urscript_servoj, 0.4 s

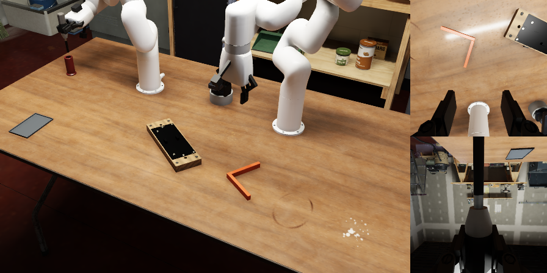R joints -59 19 -61 129 74 108 33, 115 -738 227, 97 -8 -21, 8 100 0, 30. L joints 41 -28 -22 128 -10 79 10, 399 250 309, 0 0 -100, -23 -97 0, 60. Camera 1548 773 1049, -71 -39 -58, -48 88 0
servoj([-1.0382, 0.3269, -1.0615, 2.2492, 1.2843, 1.8804, 0.5816]) # right
rq_move(170) # right
servoj([0.7210, -0.4852, -0.3878, 2.2282, -0.1807, 1.3744, 0.1798]) # left
rq_move(83) # left

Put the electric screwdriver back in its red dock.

servoj([-1.0483, 0.3527, -1.0452, 2.2524, 1.2980, 1.8836, 0.5605]) # right
rq_move(255) # right
